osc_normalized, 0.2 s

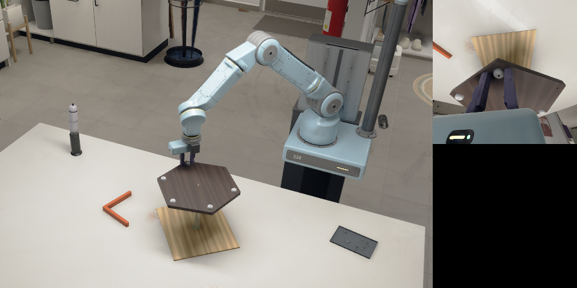R 500 -377 211, 1 1 -100, -71 70 0, 26. Base. Camera 1855 178 1266, -79 -27 -56, -36 93 6

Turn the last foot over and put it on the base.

[-0.010, 0.008, 0.019, 0.000, 0.000, 0.000, 0.28, 0.000, 0.000, 0.000]
